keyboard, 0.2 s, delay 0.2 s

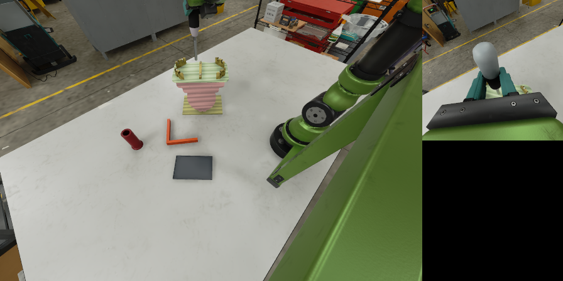R -50 151 537, -38 52 77, 90 4 43, 32. Camera 1291, 0 86 51, 100 0 0

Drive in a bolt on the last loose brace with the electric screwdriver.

> d31 f3 w16 i1 l1 x10
